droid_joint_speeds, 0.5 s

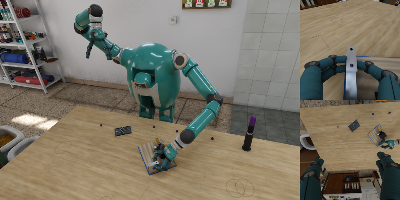R joints -26 147 87 97 -52 100 151, 344 -160 542, 26 0 -96, 0 100 0, 126, tips 0 -75 146, 12 74 147, -12 74 147. L joints 39 55 -38 81 97 -37 44, 577 234 46, 50 -61 -61, -77 -64 1, 14, tips 0 18 130, 12 -13 131, -12 -13 130. Torso joints 477. Base. Camera 1221 555 906, -77 -37 -53, -38 92 -9

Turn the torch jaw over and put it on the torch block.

[0.00, 0.00, 0.00, 0.00, 0.00, 0.00, 0.00, 0.00, 0.000, 0.000, 0.000, 0.000, 0.000, 0.000, 0.000, 0.000, 0.000, 0.00, -0.01, 0.00, -0.01, 0.00, 0.00, -0.01, 1.00, 0.000, 0.004, 0.002, 0.000, 0.000, 0.000, 0.000, -0.003, 0.002, 0.000, 0.000, 0.000, 0.000]
